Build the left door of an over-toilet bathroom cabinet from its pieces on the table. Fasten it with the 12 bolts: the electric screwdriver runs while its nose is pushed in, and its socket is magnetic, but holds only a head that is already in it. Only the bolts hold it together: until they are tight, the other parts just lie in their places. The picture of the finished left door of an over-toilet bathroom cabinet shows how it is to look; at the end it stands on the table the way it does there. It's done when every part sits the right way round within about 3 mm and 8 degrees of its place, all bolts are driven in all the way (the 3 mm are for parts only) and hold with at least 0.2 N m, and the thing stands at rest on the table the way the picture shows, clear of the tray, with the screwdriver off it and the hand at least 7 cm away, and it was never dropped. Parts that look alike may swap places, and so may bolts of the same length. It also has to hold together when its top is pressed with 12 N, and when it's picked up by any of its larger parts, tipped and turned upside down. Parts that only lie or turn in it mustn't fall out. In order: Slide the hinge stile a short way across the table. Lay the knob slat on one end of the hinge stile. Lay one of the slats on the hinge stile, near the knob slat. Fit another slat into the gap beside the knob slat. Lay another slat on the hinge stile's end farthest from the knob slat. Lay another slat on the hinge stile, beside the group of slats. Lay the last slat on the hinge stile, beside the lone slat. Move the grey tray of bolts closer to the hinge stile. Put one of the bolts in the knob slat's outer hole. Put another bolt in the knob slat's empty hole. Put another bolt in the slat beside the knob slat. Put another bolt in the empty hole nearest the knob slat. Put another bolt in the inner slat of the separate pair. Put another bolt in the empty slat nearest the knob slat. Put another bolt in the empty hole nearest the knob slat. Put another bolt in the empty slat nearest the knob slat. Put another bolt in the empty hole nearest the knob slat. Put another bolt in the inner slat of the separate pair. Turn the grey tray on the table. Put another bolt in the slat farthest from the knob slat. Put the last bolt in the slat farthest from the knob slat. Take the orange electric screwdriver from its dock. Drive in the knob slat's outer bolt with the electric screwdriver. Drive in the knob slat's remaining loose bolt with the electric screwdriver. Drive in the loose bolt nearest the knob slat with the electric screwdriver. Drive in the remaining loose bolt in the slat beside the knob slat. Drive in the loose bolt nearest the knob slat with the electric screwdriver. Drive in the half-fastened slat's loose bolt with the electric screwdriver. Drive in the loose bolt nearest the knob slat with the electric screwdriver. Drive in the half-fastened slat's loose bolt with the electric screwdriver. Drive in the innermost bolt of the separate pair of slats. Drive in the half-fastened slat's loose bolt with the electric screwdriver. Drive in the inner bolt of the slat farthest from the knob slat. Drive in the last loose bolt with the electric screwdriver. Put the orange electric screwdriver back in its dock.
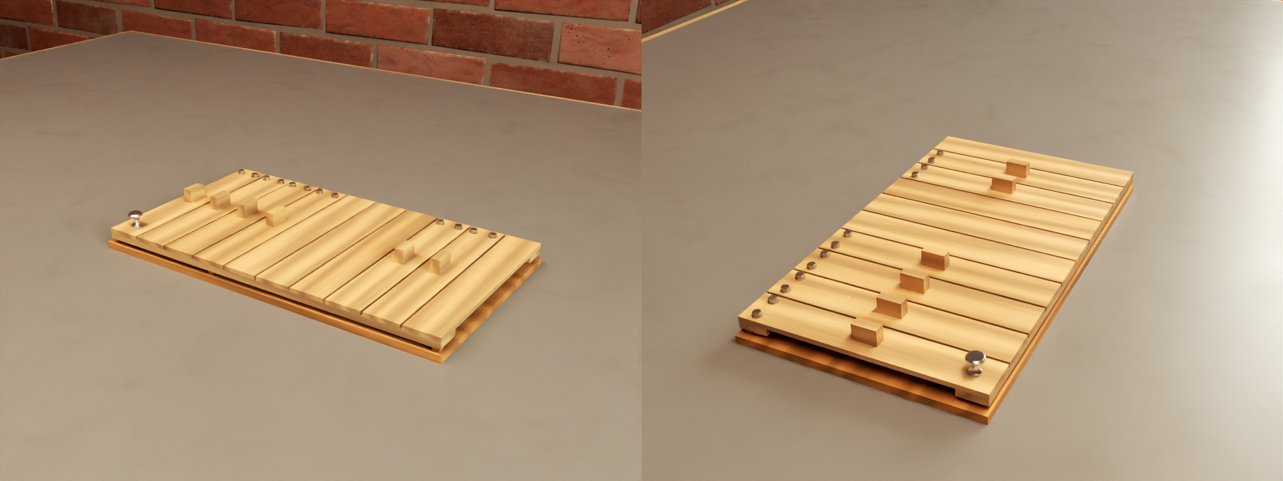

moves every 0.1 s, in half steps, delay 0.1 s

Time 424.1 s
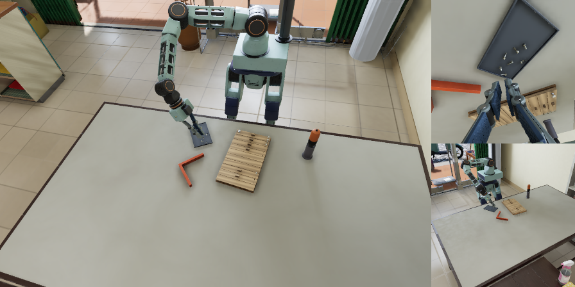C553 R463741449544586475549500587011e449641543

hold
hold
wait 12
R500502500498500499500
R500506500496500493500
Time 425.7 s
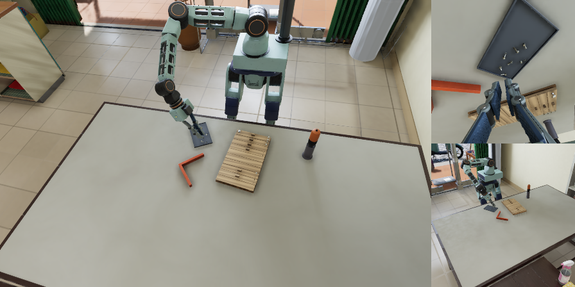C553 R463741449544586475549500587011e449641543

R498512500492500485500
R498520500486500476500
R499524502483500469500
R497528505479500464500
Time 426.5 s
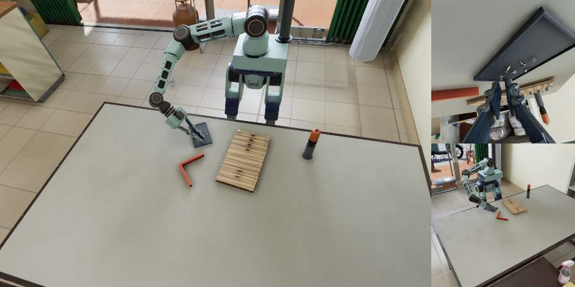C553 R463751450571557459549500587011e449671549

R500512498
R500506498
R500504500e503508503
hold
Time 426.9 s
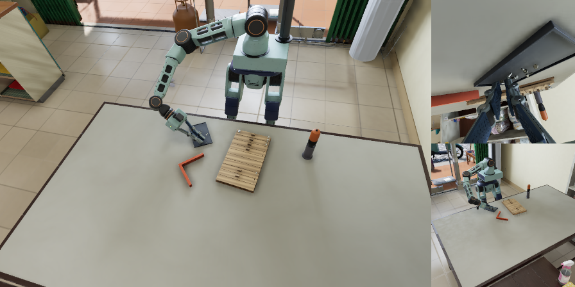C553 R463753450573554459549500587011e451676548

hold
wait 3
R500504500500500500495
R500504500500500500495
R500504500500500502491
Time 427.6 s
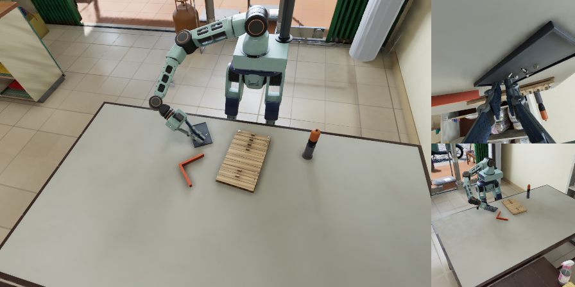C553 R463753450573554458549500587009e451677548

hold
hold
hold
hold
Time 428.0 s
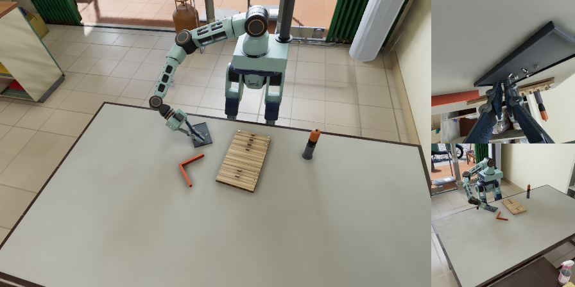C553 R463753450573554458549500587006e451677548

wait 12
R500500502
R499494502
R501482504
R502464501
R510454500503502503500
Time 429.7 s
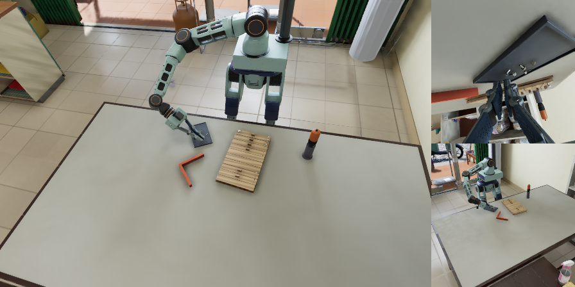C553 R463749450573555458549500587006e450674550

R526454496506506509500
R548460493509510514500
R571470488515516521500
R584480482519522528500
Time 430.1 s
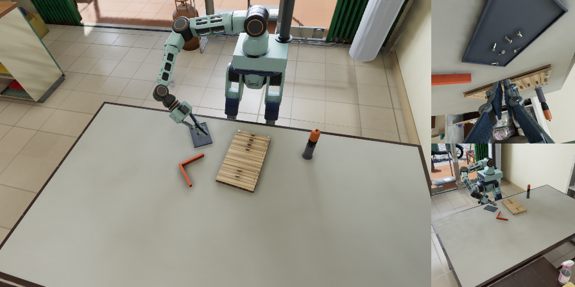C553 R470741449565564458555500584006e449663554

R594488478524524531500
R597494477526526533500e525328398
R597498477528524531500e555328356
R595496478529524526500e590338329
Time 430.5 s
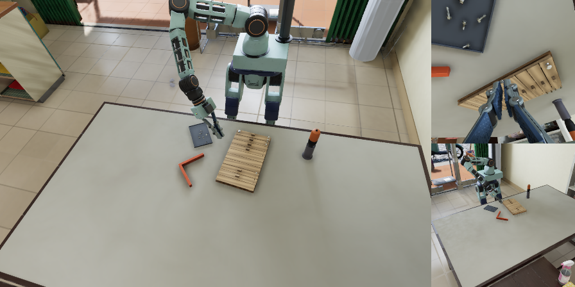C553 R491739444539584462569500572006e451631544

R591496475528524524500e616368329
R588494473528522522500e629404347
R592496472530524524500e634436362
R592498470532526523500
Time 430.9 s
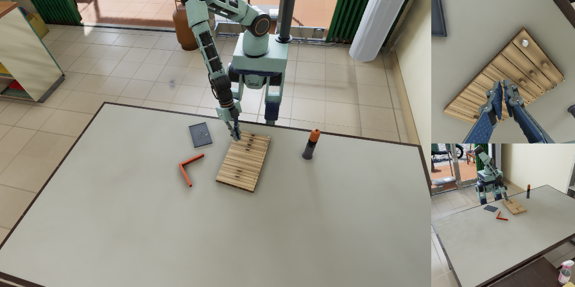C553 R511738439518596476581500559006e474602508

R595500466534526523500
R596500463538526520500
R591508469535524519500
R581514477530520514500
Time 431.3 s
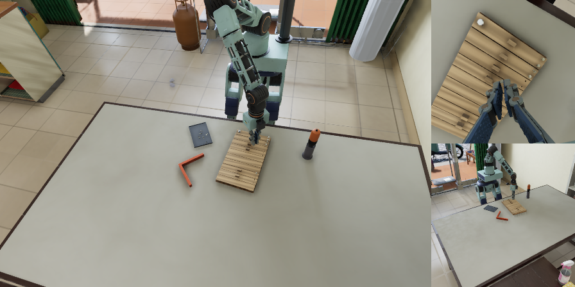C553 R534738431497600505592501540006e503604478

R562520485523516509500
R541524492514510505500
R521522495507506503500
R507514496
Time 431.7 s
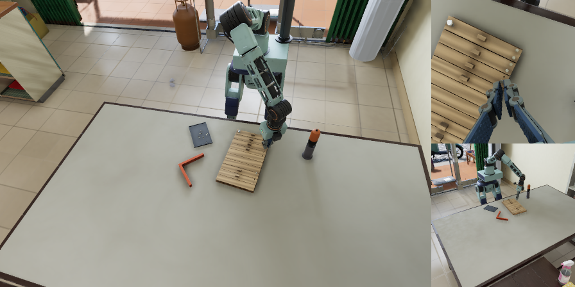C553 R544742429493598518595501532006e512614468

R500508500
R500504500
hold
hold
hold
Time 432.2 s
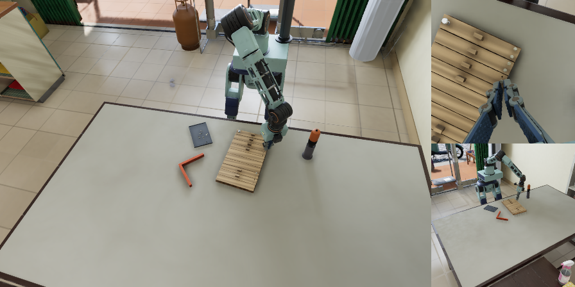C553 R544743429493598518595501532006e512614468

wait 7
R499502502
R499506506
R500508508e494506499
R500510508
R498510509
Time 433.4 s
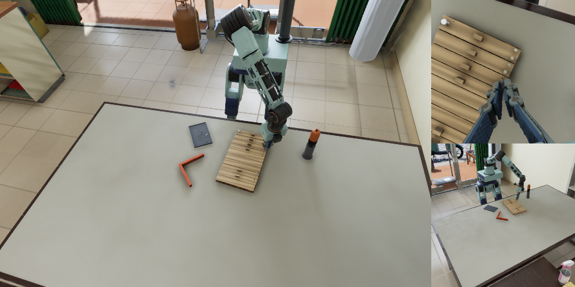C553 R544744430493598518595501532006e511615468

R499510504
R500508502
R500508500
R500508500
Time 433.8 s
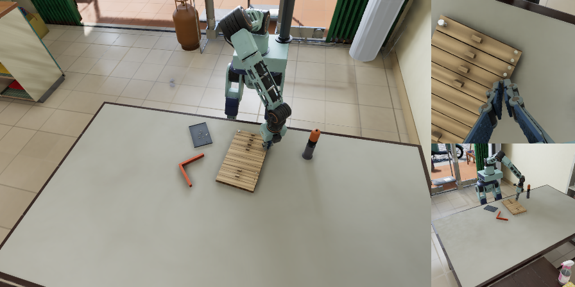C553 R544746431493598518595501532006e511616467

hold
R500502500
hold
hold
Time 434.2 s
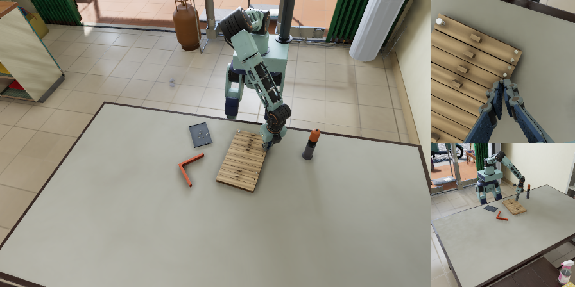C553 R544747431493598518595501532006e512616467

hold
R500500500500500500515
R500500500500500500505
hold
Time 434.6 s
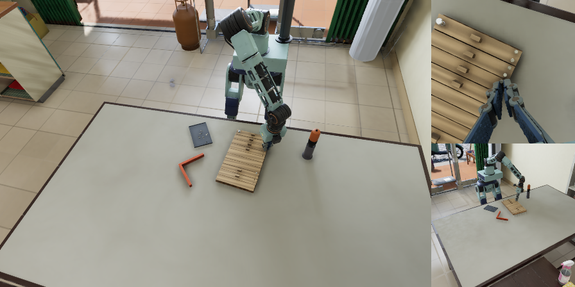C553 R544747431493598518595501532007e512616467

hold
hold
hold
hold
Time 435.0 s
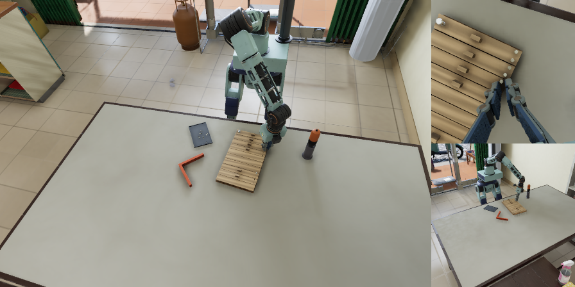C553 R544747431493598518595501532011e512616467

hold
hold
hold
hold
hold
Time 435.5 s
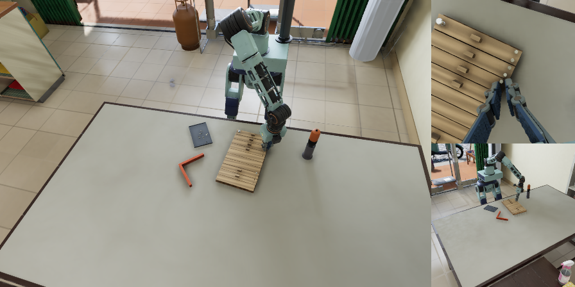C553 R544747431493598518595501532011e512616467

hold
hold
hold
hold
hold
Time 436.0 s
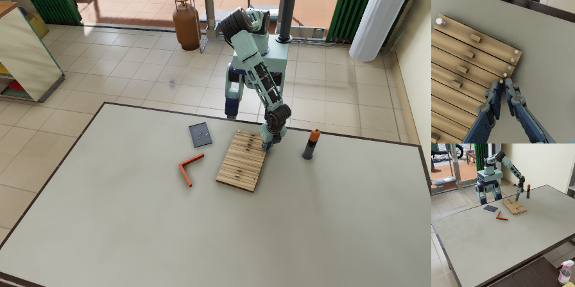C553 R544747431493598518595501532011e512616467

hold
hold
hold
hold
hold
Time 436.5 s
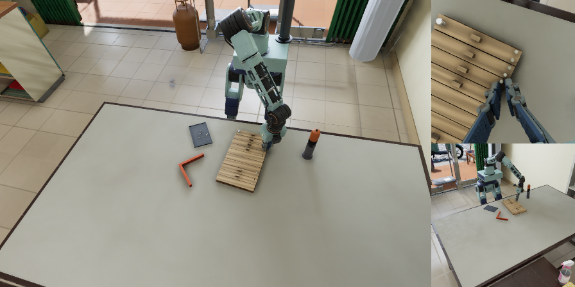C553 R544747431493598518595501532011e512616467

hold
hold
hold
hold
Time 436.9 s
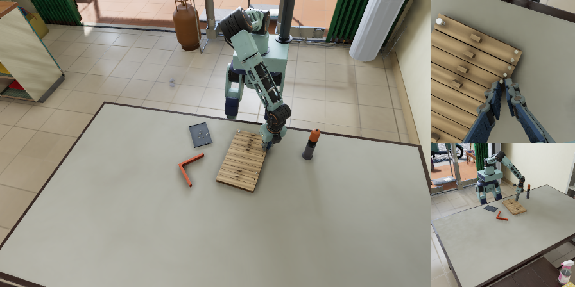C553 R544747431493598518595501532011e512616467

hold
hold
hold
hold
hold
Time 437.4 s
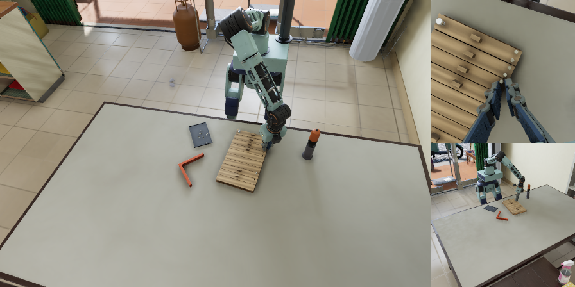C553 R544747431493598518595501532011e512616467

hold
hold
hold
hold
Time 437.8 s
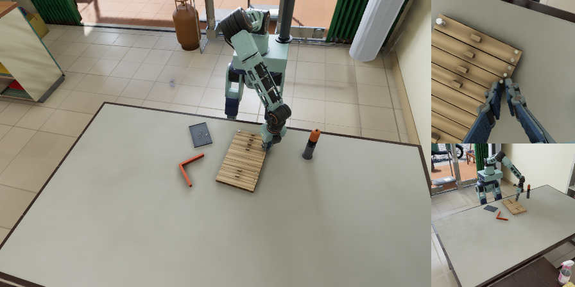C553 R544747431493598518595501532011e512616467

hold
hold
hold
hold
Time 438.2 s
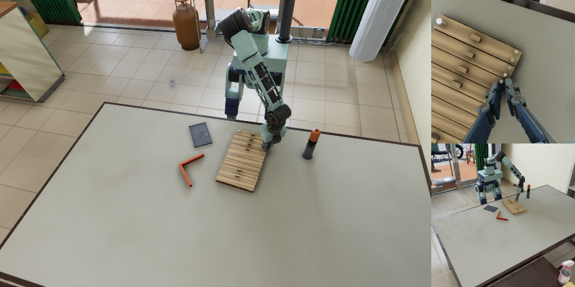C553 R544747431493598518595501532011e512616467

hold
hold
hold
hold
hold
